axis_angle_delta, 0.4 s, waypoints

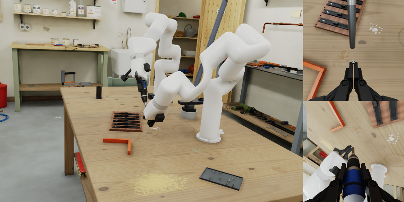R 382 164 236, -2 58 -82, -67 -61 -42, 31. L 378 305 102, -1 -60 -80, -100 0 0, 2. Camera 874 1490 560, -37 -89 -27, -93 36 7

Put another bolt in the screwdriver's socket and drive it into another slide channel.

right position: 0.0 0.4 -0.3; rotation: 0.96 -0.28 -0.09 0.2; gripper: 0.0
left position: 0.4 -0.9 0.1; rotation: -0.67 -0.73 0.13 0.6; gripper: 0.0
